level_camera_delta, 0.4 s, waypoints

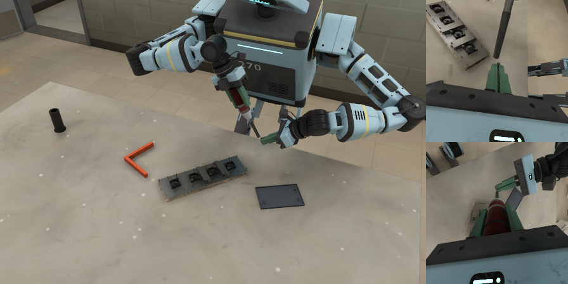R 95 679 1024, 45 87 -20, 71 -49 -51, 36. L 182 817 993, -73 61 32, 41 0 91, 2. Base. Camera 921, 0 64 77, 100 0 0

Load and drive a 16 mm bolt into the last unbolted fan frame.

R500499500500500500490 L495497495500500500498 B500500500
